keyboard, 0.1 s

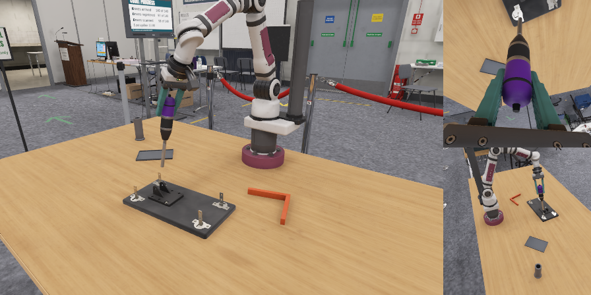R -168 213 812, -37 88 31, -83 -16 -53, 35. Camera 1232, 0 38 93, 100 0 0

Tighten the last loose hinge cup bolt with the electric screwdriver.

> f2 s6 l2 x9
